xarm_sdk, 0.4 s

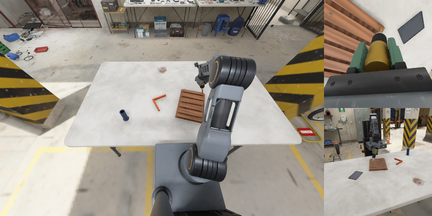R 617 -153 203, 40 -24 -88, 43 -81 41, 37. Base. Camera 11 164 773, 55 -2 -83, -3 -100 0
arm.set_servo_cartesian([617.4, -153.4, 202.7, 155.2, -12.9, 33.7])
arm.set_gripper_position(339)
base.move(0.0, 0.0, 0.0)

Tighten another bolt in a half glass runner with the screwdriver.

arm.set_servo_cartesian([620.7, -148.6, 220.7, 156.3, -13.1, 33.5])
arm.set_gripper_position(251)
